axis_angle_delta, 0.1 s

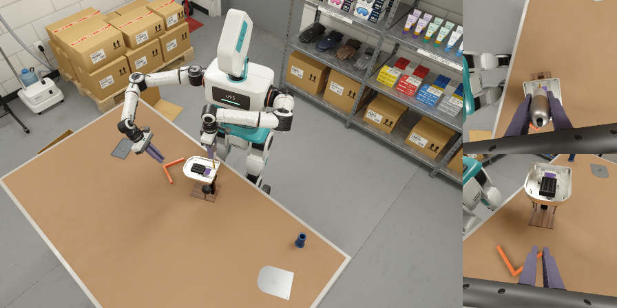R 463 -261 194, -7 57 -82, 99 11 0, 12. L 428 28 357, 0 0 -100, 100 10 0, 33. Base. Camera 1301 498 1615, -56 -24 -79, -39 92 0

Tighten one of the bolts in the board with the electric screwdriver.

right position: 0.0 0.0 0.0
left position: -0.5 -2.8 -1.1; rotation: -0.11 -0.03 -0.99 4.5; gripper: 0.0
base: 0.0 0.0 0.0
